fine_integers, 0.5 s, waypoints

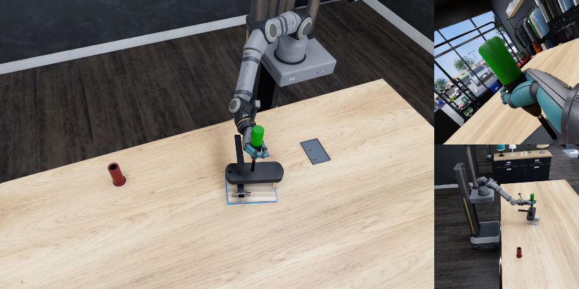R 610 -404 971, 87 49 -11, 49 -87 5, 0, tips 13 42 100, 19 49 102, 4 34 101. Base. Camera 1120 -767 1789, -58 22 -79, 35 94 0
60950,-40368,97082,-20527,-5917,-18648,0,1349,4188,10018,1897,4851,10215,421,3381,10086,0,0,0

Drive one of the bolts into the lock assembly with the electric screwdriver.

61000,-40418,96759,-20488,-5867,-18664,0,525,5369,9334,1809,4230,9970,432,3531,10288,0,0,0
